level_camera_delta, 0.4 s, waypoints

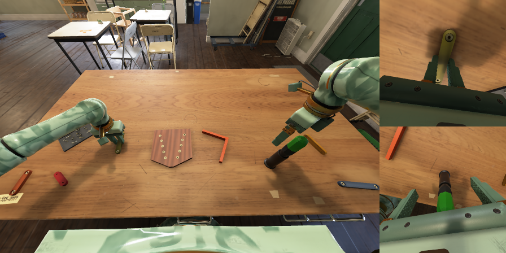R 335 360 238, -1 100 0, 86 1 51, 110. L -339 525 308, 0 100 0, -99 0 -13, 20. Base. Camera 543, 0 80 60, 100 0 0

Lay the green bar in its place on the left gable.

L501484499500500500496 B500500500
